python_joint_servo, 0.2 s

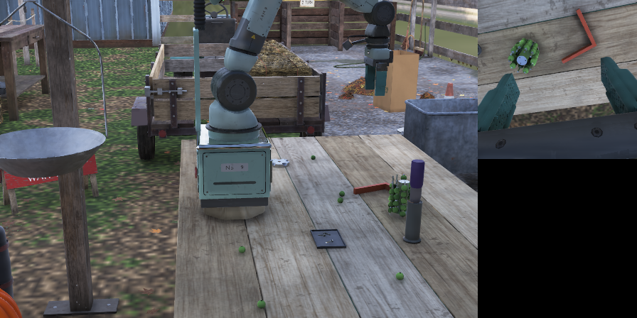R joints -8 16 0 105 0 59 7, 430 27 361, 0 0 -100, 0 100 0, 94. Camera -119 -1804 694, 7 96 -28, 100 -8 0
arm.servo_j([-0.133, 0.284, -0.001, 1.834, 0.000, 1.024, 0.131])
arm.gripper.move(0.094)

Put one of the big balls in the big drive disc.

arm.servo_j([-0.138, 0.291, 0.001, 1.867, 0.000, 0.983, 0.139])
arm.gripper.move(0.054)
